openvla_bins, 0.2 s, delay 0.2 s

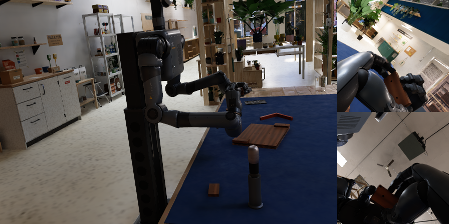R 324 -95 1472, 42 -35 83, -27 -93 -25, 32, tips 17 22 124, 26 71 125, 6 70 125, -14 43 56. L 332 -103 1490, -41 34 -85, -88 11 47, 71, tips 17 -3 124, 28 -91 125, 6 -91 124, -13 -41 59. Base. Camera 576, -11 -96 -25

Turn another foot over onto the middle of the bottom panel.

128 128 128 128 128 128 91 127 118 130 128 133 129 128 134 129 128 128 128 128 128 128 128 128 128 151 128 128 128 128 128 128 128 128 128 128 128 128 128 128 128
